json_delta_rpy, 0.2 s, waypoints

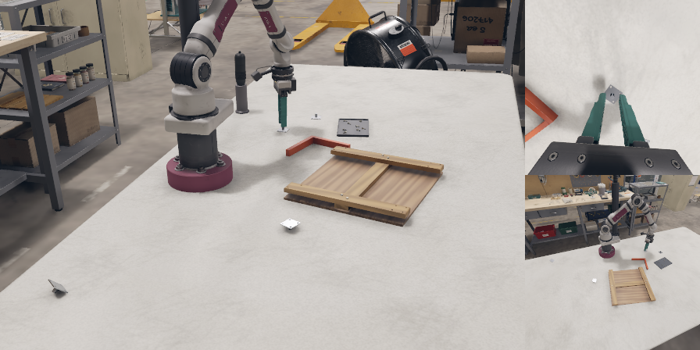R 108 397 790, -1 0 -100, -47 88 1, 24. Camera 624 -1317 1419, -30 86 -41, 95 31 -4

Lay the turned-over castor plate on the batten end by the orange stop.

{"arm": {"position": {"x": -0.5, "y": -0.8, "z": -9.9}, "rotation": {"roll": -0.1, "pitch": -0.7, "yaw": 1.8}}}
